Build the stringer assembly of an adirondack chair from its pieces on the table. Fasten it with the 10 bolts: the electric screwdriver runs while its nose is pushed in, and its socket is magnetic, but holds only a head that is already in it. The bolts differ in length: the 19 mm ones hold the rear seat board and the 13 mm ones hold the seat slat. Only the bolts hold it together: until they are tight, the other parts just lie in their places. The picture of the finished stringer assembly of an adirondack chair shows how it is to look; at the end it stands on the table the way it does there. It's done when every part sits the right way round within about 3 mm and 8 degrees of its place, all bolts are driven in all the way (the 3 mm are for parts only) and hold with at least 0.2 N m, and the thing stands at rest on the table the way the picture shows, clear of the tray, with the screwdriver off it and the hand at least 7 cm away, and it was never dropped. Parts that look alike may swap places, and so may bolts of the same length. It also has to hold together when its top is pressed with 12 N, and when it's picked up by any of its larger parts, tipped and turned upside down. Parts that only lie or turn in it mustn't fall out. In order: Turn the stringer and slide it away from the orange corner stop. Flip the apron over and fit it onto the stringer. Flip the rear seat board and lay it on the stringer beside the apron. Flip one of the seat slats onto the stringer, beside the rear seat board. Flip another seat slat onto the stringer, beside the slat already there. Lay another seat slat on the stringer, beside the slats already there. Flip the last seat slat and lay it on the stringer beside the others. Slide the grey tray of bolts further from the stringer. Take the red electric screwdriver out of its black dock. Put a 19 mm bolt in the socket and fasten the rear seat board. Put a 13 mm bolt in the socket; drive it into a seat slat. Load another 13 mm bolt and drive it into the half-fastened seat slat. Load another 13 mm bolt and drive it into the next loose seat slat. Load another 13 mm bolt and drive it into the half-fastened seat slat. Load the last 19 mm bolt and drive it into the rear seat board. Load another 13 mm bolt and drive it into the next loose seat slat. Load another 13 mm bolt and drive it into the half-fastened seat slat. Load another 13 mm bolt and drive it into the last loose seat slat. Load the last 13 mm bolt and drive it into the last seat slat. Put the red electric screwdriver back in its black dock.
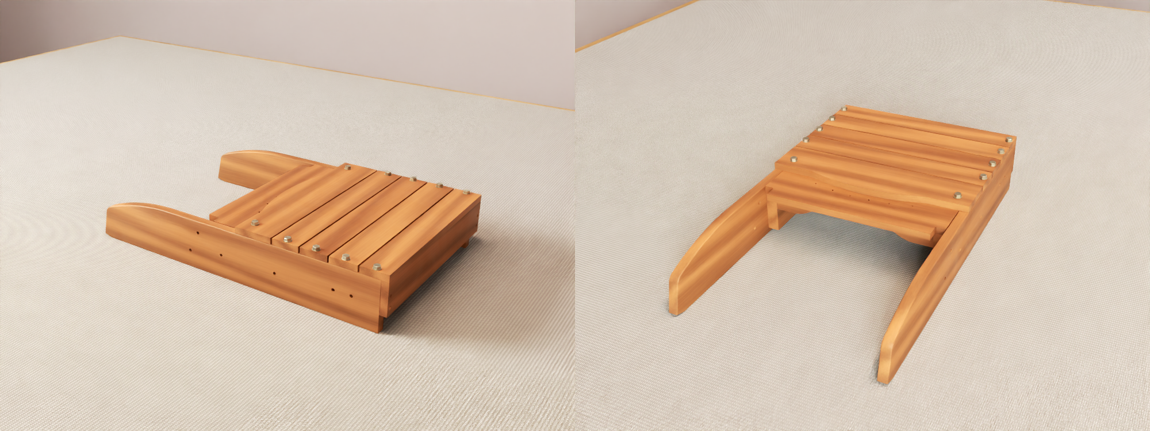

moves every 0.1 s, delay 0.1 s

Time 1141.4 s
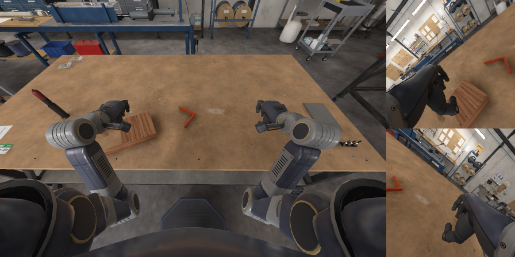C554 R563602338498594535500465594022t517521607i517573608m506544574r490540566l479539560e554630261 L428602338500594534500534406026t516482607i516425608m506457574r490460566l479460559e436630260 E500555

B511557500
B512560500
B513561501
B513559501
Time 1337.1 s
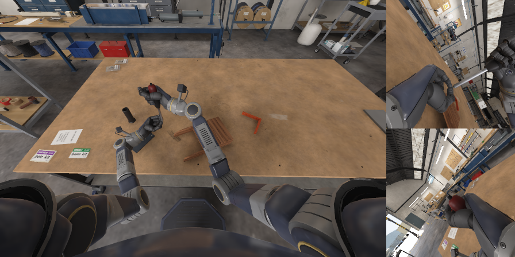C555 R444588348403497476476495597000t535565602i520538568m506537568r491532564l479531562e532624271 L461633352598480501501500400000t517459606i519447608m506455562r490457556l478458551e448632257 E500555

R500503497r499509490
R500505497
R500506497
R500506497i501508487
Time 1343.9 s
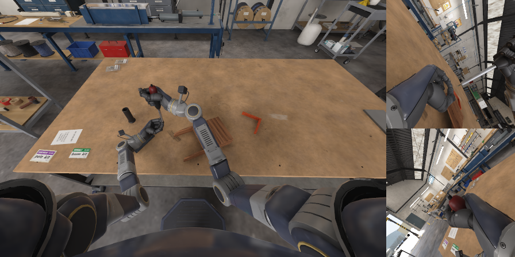C555 R444589347403496476476495597000t535565602i520538568m506537568r491532564l479531562e533625270 L461640352598480501501500400000t518458606i519448607m506455565r490458559l479460553e447631259 E500555

R501496499 L497499499
R503495499l500509487 L494499499
R506494500 L491500498
R513496503r500510490 L488500498500500501500
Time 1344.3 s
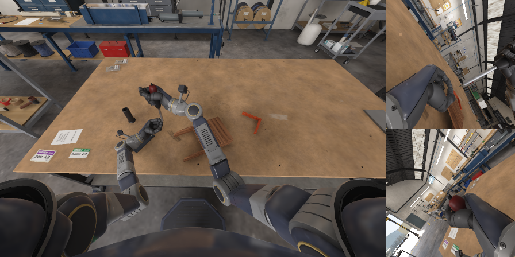C555 R445587347403496476476494597000t535565602i520538568m506537568r491532564l479531562e533625271 L459640352598480501501500400000t518458606i519448607m506455565r490458559l479460553e447631260 E500555

R522499507t499505498 L488499499500500502500m500500501
R531503511m499506488 L492498501501500506500
R537505513 L497498502501501512500
R540507514 L504498503501502520500t500498499i500501499m500501502r500500501l500500501
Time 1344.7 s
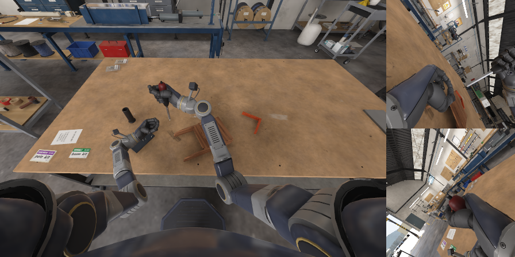C555 R455588352403496476476494597000t535565603i520538568m505537568r491532564l479531562e535625272 L455640352599486501501500400000t518458606i519448607m506456566r490458559l479460553e445630262 E500555

R541509514t498506496 L511498504501503527500t500500499i500499500m500502504r500502503
R541509514r499509490 L515499504501503531500t500504500i499495500m500499504r500503504l500501506
R540508515 L517499504502502533500t500502500i500497500m500499504r500501506
R539507515m500506488 L519499505502502533500t500505501i499495501m500499504
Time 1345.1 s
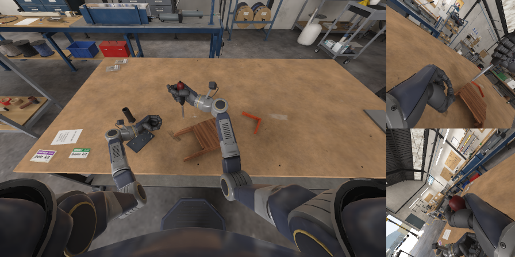C555 R473592359403496476476494597000t535565603i520538568m505537568r491532564l479531562e539625273 L459642354596528497496501400000t517460606i519446607m507456570r490461562l479460557e444630261 E500555

R540508514t499506496 L520499505501502533500t500503500i500498500m500500502
R540508514l499509488 L522500505500501533500t500504500i499497500m500500502
R540507514 L524502505500500533500t500502500
R539508514 L527505504500498532500
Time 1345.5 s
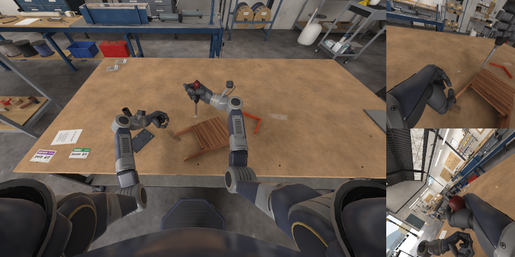C555 R490596366403496476476494597000t535565603i520538568m505537568r491532564l478531562e543624277 L466644357571570495494499400000t517464606i518442608m507456573r490460565l479461559e446631261 E500555

R538508513 L529508504500496532500m500501501
R531510510r498509490 L531509504500495533500
R523512508t499506495 L531509504500494533500
R514515505m501506488 L531510503499494533500
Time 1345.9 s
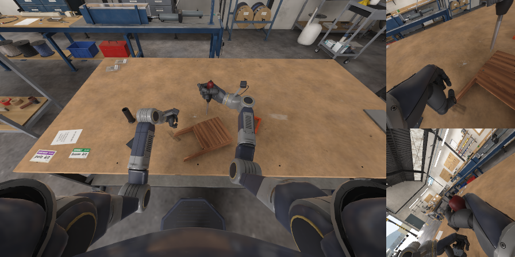C555 R504601372403496476476494597000t535565602i520538568m505537568r491532564l478531562e547621283 L478648359530595497501496400001t517465606i518441608m507457574r490460566l479461559e448630263 E500555

R506517502500500499500 L531511504499495533500
R501518499l500509487 L528511504500495531500
R499516498 L525512503501495527500
R499511498r499509490 L518513502501496521500
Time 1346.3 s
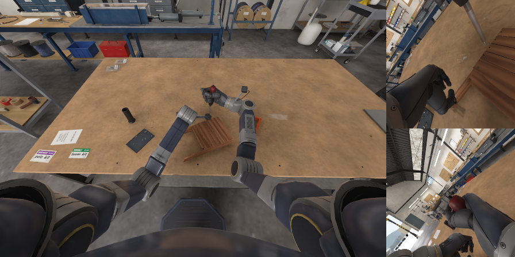C555 R507609373403496476476494597000t535566601i520538568m506537568r490532564l478531562e549621284 L489653361483599496511498401001t517465606i518441608m507457574r490460566l479461559e456625273 E500555

R499507499 L511513500500498513500
R499503499500500499500t499505497m500506488 L505513499500499506500
L501512499500500502500
L499509499
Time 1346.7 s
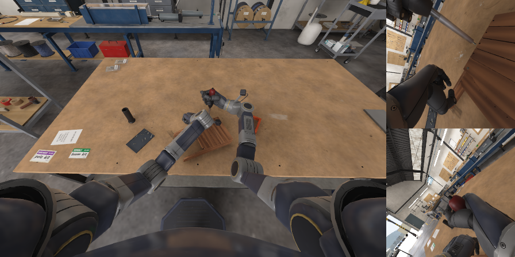C555 R507612373403496476476495597000t535566601i520538568m506537568r491532564l478531562e549621284 L493659362466594495515500401001t517465606i518441608m507457574r490460566l479461559e462621279 E500555

L499506499
R499499499 L499503499
Rr500510490
hold
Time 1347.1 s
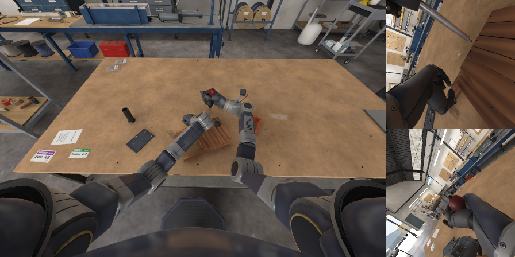C555 R507612373403496476476495597000t535566601i520538568m506537568r491532564l478531562e549621284 L493661362466594495514500401001t517465606i518441608m507457574r490460566l479461559e462622278 E500555

Rt498505498
hold
hold
Rm499506488r499509490
Rt499506496
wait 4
Rm500506488r498509490 L500500499
hold
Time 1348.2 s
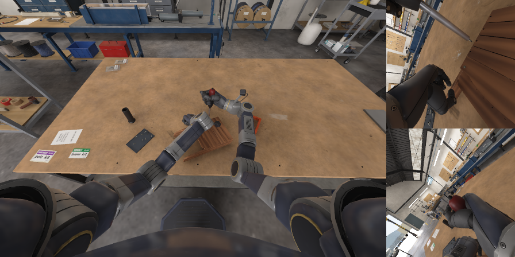C555 R507612373403496476476495597000t535565603i520538568m505537568r491532564l478531562e549621284 L493661362467594495514500401001t517465606i518441608m507457574r490460566l479461559e462622278 E500555

hold
Rl500509486
Rt499506495
Rm501506488
hold
Rr499510490l501509487
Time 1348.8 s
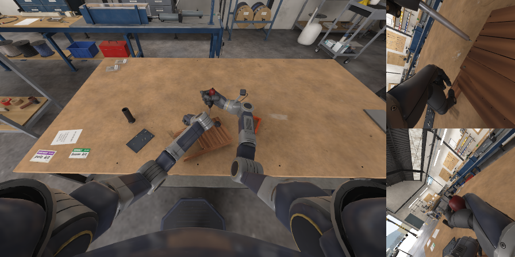C555 R507612373403496476476495597000t535566601i520538568m506537568r491532564l479531561e549621284 L493661362467594495514500401001t517465606i518441608m507457574r490460566l479461559e462622278 E500555

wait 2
Rt499506497
hold
Rm500506489l500509487
R499499498
R497499497r499510490
R495500497t498506496
R492502496
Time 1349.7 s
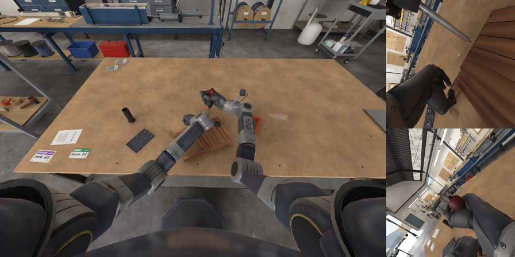C555 R506612372403496476476495597000t535565602i520538568m506537568r491532564l479531561e549621283 L493661362467594495514500401001t517465606i518441608m507457574r490460566l479461559e462622278 E500555

R490503495
R491503495
R494504496
R496503498
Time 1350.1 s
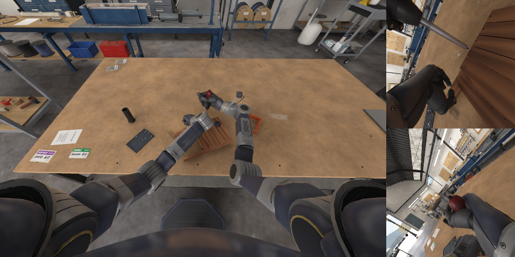C555 R503614371403496476476495597000t535565602i520538568m506537568r491532564l479531561e547622282 L493661362467594495514500401001t517465606i518441608m507457574r490460566l479461559e462622278 E500555

R498501499m499506489
hold
Rl499509487
hold
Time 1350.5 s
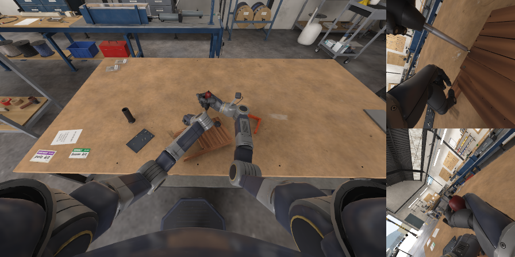C555 R502615371403496476476495597000t535565602i520538568m505537568r491532564l478531561e547622281 L493661362467594495514500401001t517465606i518441608m507457574r490460566l479461559e462622278 E500555

hold
Rl500509487
Rt499505496m500506489
Ri502508487
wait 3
Rm501506489
Rt499505497
hold
hold
Ri501508487r499510491
hold
R500499499
R500500499
Rm500506488
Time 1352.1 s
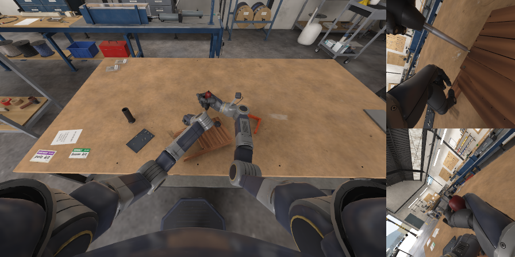C555 R502615371403496476476495597000t535565602i520538568m506537568r491532564l478530561e547622281 L493661362467594495514500401001t517465606i518441608m507457574r490460566l479461559e462622278 E500555

R499501499t498505498l500509487
R499501499
R499501499
Rm499506489
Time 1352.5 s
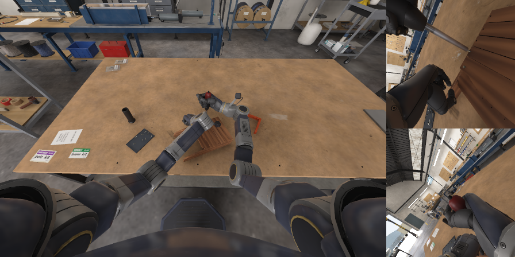C555 R502615371403496476476495597000t535565603i520538568m506537568r491532564l478531561e547622281 L493661362467594495514500401001t517465606i518441608m507457574r490460566l479461559e462622278 E500555

Rr499509490
R500501499t499506496
hold
hold
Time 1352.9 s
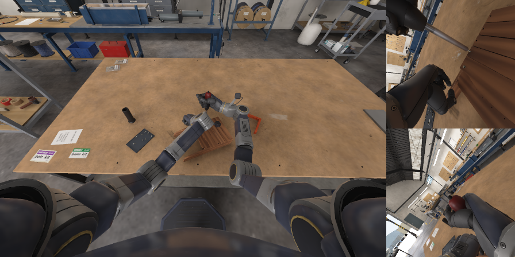C555 R502615371403497476476495597000t535565603i520538568m505537568r491532564l478531561e547622282 L493661362467594495514500401001t517465606i518441608m507457574r490460566l479461559e462622279 E500555

hold
R500500499
R500498499
R500497499i501508487m500506489
R500496499t499506496
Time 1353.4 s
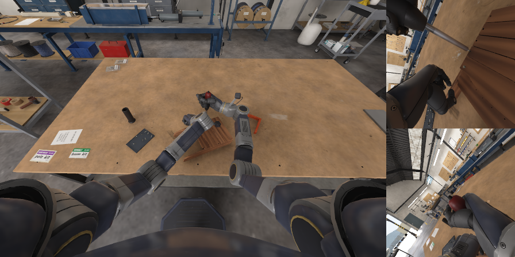C555 R502615372403497476476495597000t535565603i520538568m505537568r491532564l478531561e547622282 L493661362467594495514500401001t517465606i518441608m507457574r490460566l479461559e462622279 E500555

R500496498
hold
hold
Rt499506495
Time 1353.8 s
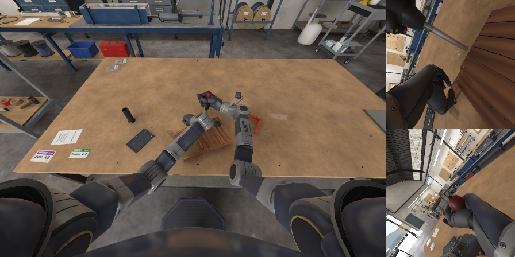C555 R502614371403496476476495597000t535565602i520538568m505537568r491532564l478531561e547622281 L493661362467594495514500401001t517465606i518441608m507457574r490460566l479461559e462622278 E500555

Re496498503
hold
Rm501506488
hold
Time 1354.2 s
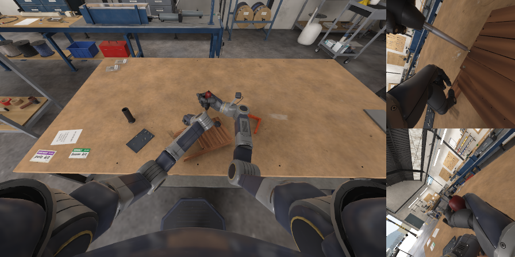C555 R502614371403496476476495597000t535566601i520538568m506537568r491532564l478531561e546622282 L493661362467594495514500401001t517465606i518441608m507457574r490460566l479461559e462622278 E500555

Rt498505497
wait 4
Rm500506489
hold
hold
Rt499505498l501509487
R499499499
R499500499
R499501499
R500501499m499506489
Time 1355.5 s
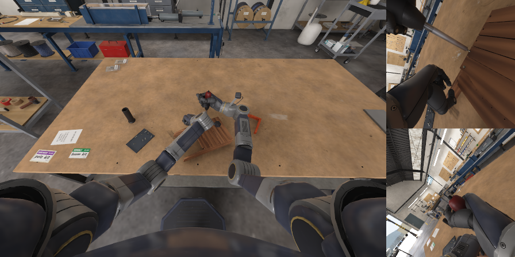C555 R502615371403496476476495597000t535565603i520538568m506537568r491532564l479531561e546622282 L493661362467594495514500401001t517465606i518441608m507457574r490460566l479461559e462622278 E500555

R500500498
R500500498t499506496
R499500499l500509488
hold
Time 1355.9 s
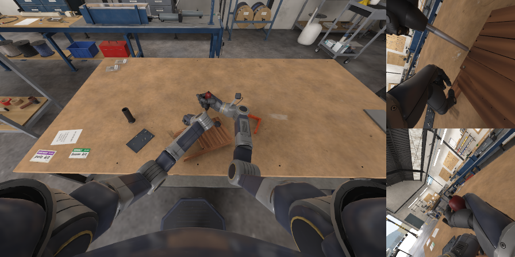C555 R502616371403496476476494597000t535565603i520538568m505537568r491532564l479531561e546622282 L493661362467594495514500401001t517465606i518441608m507457574r490460566l479461559e462622278 E500555

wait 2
Rm500506489
R499500498
Rt499506495
R500501499
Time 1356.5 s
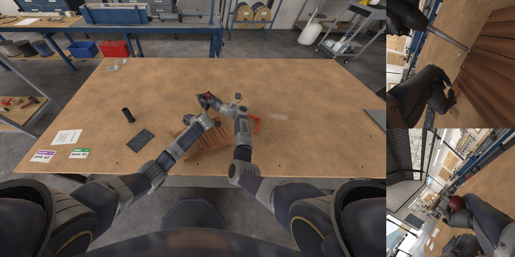C555 R502616371403496476476495597000t535565603i520538568m505537568r491532564l479531562e546622282 L493661362467594495514500401001t517465606i518441608m507457574r490460566l479461559e462622278 E500555

R500503499l500509487
R500503499m501506489
R499501498
R499502498t498505497
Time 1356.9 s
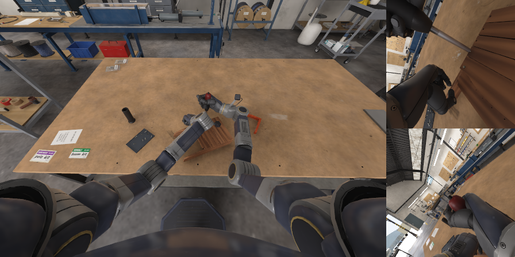C555 R502617371403496476476495597000t535566601i520538568m505537568r491532564l479531562e546622282 L493661362467594495514500401001t517465606i518441608m507457574r490460566l479461559e462622278 E500555

Rl499508487
R499503499
hold
R500503499
R500503499m500506488
Rl500509487
R500503499
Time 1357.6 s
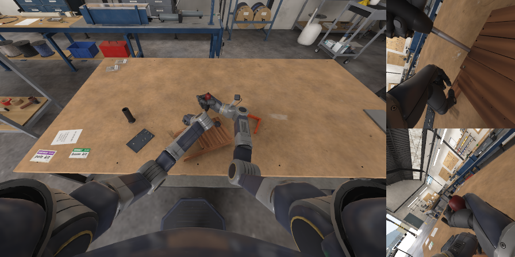C555 R502618372403497476476494597000t535566601i520538568m506537568r491532564l478530562e546622282 L493661362467594495514500401001t517465606i518441608m507457574r490460566l479461559e462622279 E500555

hold
Rm499506489
R500503499t499505498
hold
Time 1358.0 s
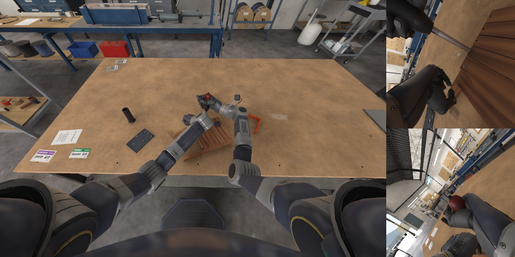C555 R502618372403497476476494597000t535566601i520538568m506537568r491532564l479531562e546622282 L493661362467594495514500401001t517465606i518441608m507457574r490460566l479461559e462622279 E500555

hold
R500504499
hold
hold
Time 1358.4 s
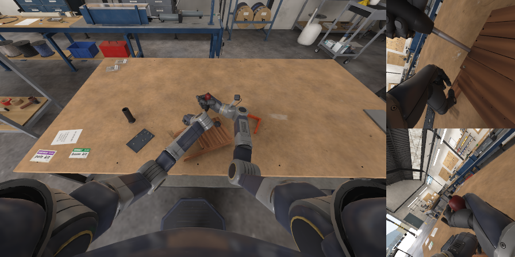C555 R502618372403497476476494597000t535565603i520538568m505537568r491532564l478531562e546622282 L493661362467594495514500401001t517465606i518441608m507457574r490460566l479461559e462622279 E500555

Rt499505496
hold
Rl500509487
Rt499505496
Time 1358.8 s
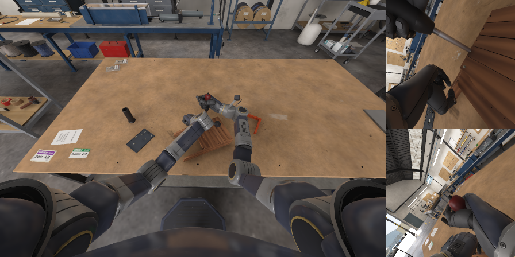C555 R502618372403497476476495597000t535565602i520538568m505537568r491532564l478531562e546622282 L493661362467594495514500401001t517465606i518441608m507457574r490460566l479461559e462622279 E500555

R500504499m500506488
hold
Rr498509490
hold
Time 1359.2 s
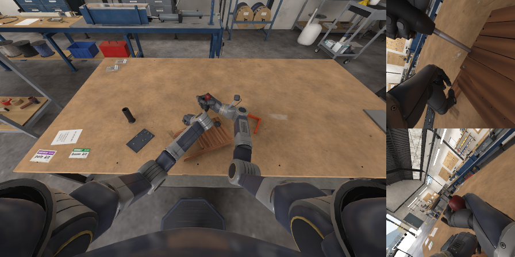C555 R502618372403497476476495597000t535566601i520538568m505537568r491532564l479531562e546622282 L493661362467594495514500401001t517465606i518441608m507457574r490460566l479461559e462622279 E500555

hold
hold
Rt498505498
R500504499
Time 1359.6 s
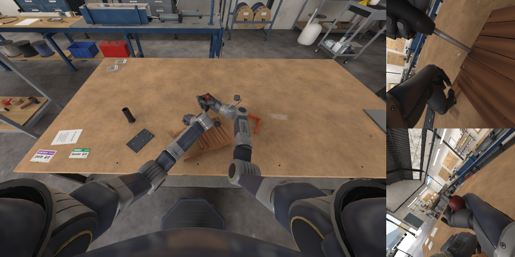C555 R502618372403497476476495597000t535566601i520538568m505537568r490532564l478531562e546622282 L493661362467594495514500401001t517465606i518441608m507457574r490460566l479461559e462622279 E500555

hold
Rr499509490
Rm501506489
hold
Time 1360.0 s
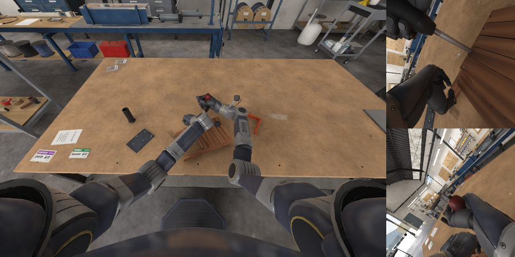C555 R502619372403497476476495597000t535565603i520538568m505537568r490532564l478531562e546622282 L493661362467594495514500401001t517465606i518441608m507457574r490460566l479461559e462622279 E500555

R501504499
hold
hold
R500503499t499505496m500506489
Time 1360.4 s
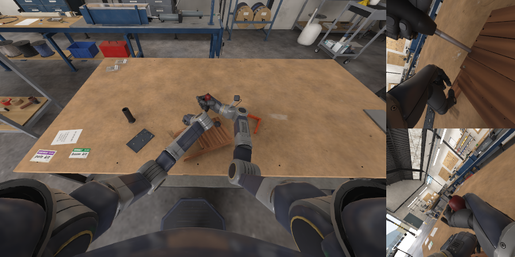C555 R502619372403497476476495597000t535565603i520538568m506537568r491532564l479531562e546622282 L493661362467594495514500401001t517465606i518441608m507457574r490460566l479461559e462622279 E500555

hold
hold
R500504499
Rt499505497m499506489r499510490
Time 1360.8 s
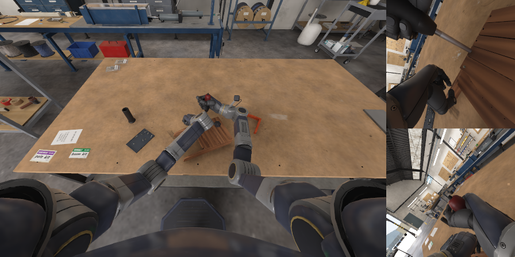C555 R502619372403497476476495597000t535565602i520538568m506537568r491532564l479531562e546622282 L493661362467594495514500401001t517465606i518441608m507457574r490460566l479461559e462622279 E500555

hold
hold
hold
hold
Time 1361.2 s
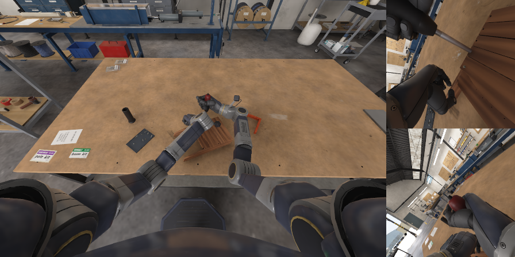C555 R502619372403497476476495597000t535565602i520538568m505537568r491532564l479531561e546622283 L493661362467594495514500401001t517465606i518441608m507457574r490460566l479461559e462622279 E500555

hold
hold
R501502499 L497497499
L494494499
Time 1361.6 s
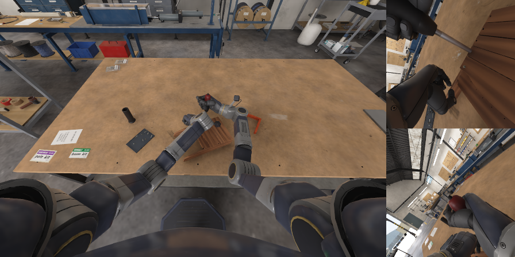C555 R502619372403497476476495597000t535565602i520538568m505537568r491532564l479531561e546622282 L493661362467594495514500401001t517465606i518441608m507457574r490460566l479461559e462622279 E500555

R502500498500500502500 L488490499
R503499498501500503500m500506489 L482485499
R507498496502500505500 L475484499
R511498494503500508500 L469486499500500499500
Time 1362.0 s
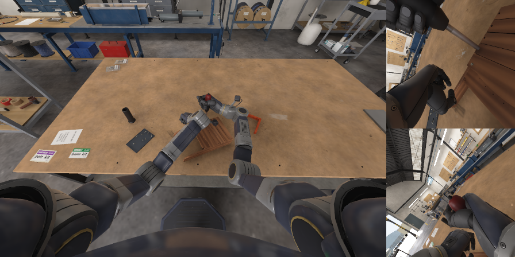C555 R503618371403496476476494597000t535565602i520538568m505537568r491532564l479531561e546622282 L488657362467594495514500401001t517465606i518441608m507457574r490460566l479461559e460623278 E500555

R514498493504500510500 L462491499500501497500
R516498492504500511500 L457496498500502496500
R517499492505500512500 L454499498500502495500
R517500492505499512500 L452500499501501495500
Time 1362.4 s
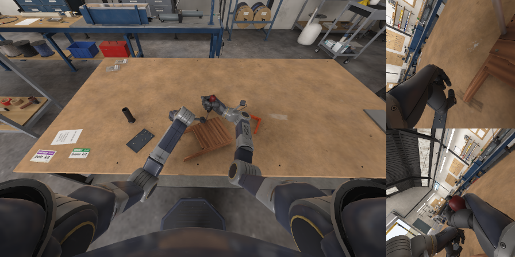C555 R508617369404484476478486596000t535565602i520538568m505537568r491532564l479531561e547622281 L472653361470595496512500401001t517465606i518441608m507457574r490460566l479461559e453627272 E500555

R516501492504500511500r499510491 L451501499501502495500
R514501493504500510500 L451501498500502495500
R510501495503500507500 L451501498500502494500
R505501497502500504500 L451501499501502494500
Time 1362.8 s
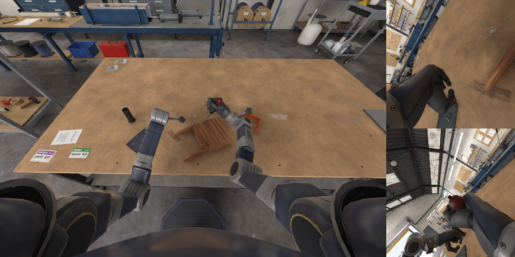C555 R516616366408471474481476595000t535565602i520538568m505537568r491532564l479531561e548622283 L451654361478598497510499400001t517465606i518441608m507457574r490460566l479461559e447630265 E500555

R502499498 L451501499501501495500
R500496499 L451501498500501495500
R497491500499499499500 L451501498500502495500
R493485502498499496500m501506489 L451501498501502495500
